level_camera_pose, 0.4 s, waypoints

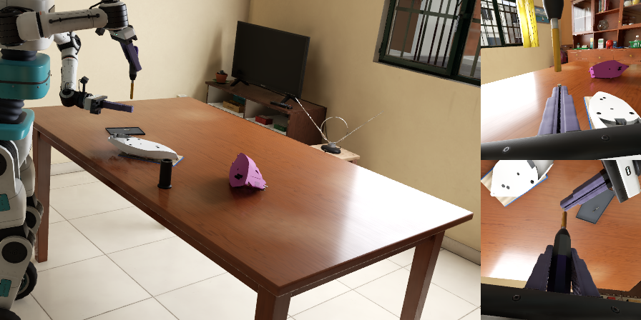R -363 419 2224, 36 89 28, -62 0 79, 29. L -375 590 2217, 99 4 -14, -13 -8 -99, 2. Base. Camera 726, 4 32 95, 99 -12 0
R409605806536589528438500579029 L406647804599504486487492401002 B500500500

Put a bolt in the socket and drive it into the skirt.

R409604806536589529438500579019 L406647804599500484484500401000
